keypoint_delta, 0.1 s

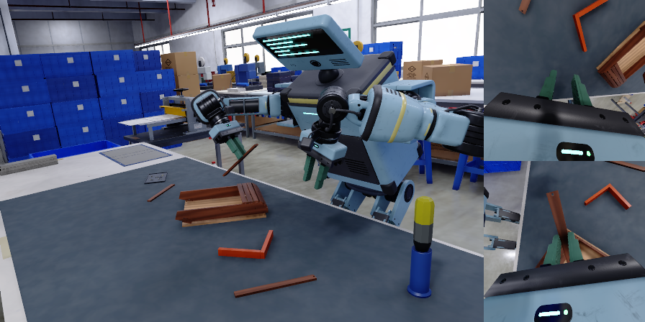R -24 300 1171, 48 77 -41, -63 -2 -77, 15. L 160 304 868, -19 95 26, -57 -32 76, 30. Base. Camera 513, -2 27 96, 100 8 0

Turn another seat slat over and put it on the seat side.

R500522495480519528480532550 L501522498531523459534500455 B500500500
